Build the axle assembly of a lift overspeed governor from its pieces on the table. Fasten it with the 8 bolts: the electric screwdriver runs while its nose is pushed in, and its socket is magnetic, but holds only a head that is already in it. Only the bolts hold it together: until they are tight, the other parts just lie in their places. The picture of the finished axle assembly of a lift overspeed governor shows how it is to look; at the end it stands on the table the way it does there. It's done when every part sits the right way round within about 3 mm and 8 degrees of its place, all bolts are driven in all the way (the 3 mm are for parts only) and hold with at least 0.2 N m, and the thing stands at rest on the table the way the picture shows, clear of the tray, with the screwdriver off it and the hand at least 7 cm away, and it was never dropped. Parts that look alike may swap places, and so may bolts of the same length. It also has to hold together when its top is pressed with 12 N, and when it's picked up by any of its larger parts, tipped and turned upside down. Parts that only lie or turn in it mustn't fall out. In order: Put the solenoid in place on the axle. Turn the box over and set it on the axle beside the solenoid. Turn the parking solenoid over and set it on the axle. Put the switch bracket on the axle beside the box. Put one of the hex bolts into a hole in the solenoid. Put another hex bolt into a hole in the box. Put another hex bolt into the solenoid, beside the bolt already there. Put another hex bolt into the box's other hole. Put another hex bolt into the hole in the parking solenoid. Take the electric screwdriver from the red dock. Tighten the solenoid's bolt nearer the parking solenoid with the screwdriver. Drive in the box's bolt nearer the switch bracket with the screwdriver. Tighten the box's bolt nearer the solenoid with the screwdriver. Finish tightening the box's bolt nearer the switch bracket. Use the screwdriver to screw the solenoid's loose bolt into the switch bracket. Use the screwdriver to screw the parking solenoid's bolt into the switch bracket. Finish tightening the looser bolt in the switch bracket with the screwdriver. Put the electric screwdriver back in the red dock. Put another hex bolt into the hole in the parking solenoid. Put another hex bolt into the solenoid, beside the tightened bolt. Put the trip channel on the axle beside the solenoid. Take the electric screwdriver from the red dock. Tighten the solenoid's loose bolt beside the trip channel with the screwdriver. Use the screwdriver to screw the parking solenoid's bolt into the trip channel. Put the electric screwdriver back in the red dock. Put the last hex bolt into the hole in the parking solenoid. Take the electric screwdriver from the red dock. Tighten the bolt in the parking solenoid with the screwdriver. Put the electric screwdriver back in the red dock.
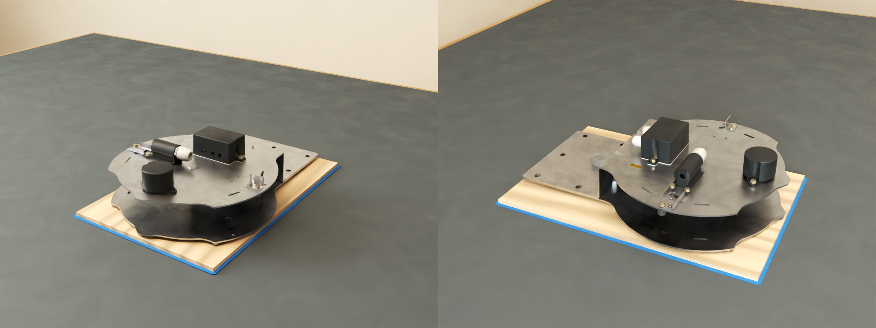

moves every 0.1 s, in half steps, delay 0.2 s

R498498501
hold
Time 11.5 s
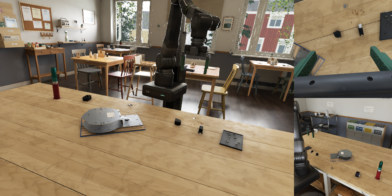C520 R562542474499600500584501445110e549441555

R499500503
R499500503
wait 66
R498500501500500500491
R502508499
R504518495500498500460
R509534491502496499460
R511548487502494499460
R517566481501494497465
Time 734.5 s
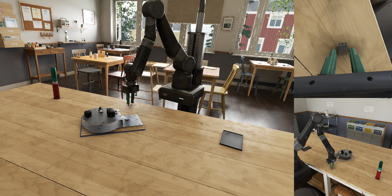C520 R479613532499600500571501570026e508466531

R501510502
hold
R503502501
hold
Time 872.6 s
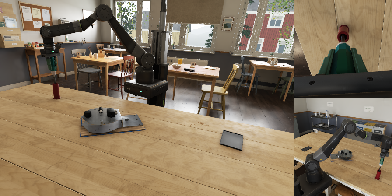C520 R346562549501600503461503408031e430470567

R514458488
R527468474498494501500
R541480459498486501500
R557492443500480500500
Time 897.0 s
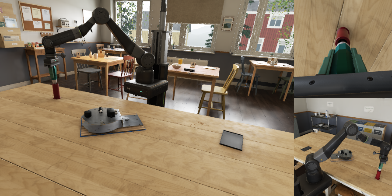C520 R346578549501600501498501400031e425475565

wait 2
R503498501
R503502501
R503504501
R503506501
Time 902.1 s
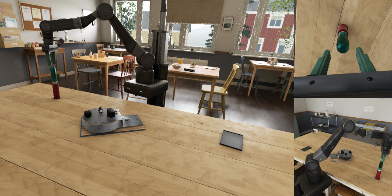C520 R346556549501600501498501400052e431468568

hold
hold
hold
hold
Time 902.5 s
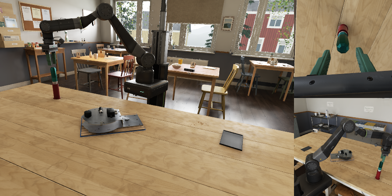C520 R346556549501600501498501400052e431468568

done
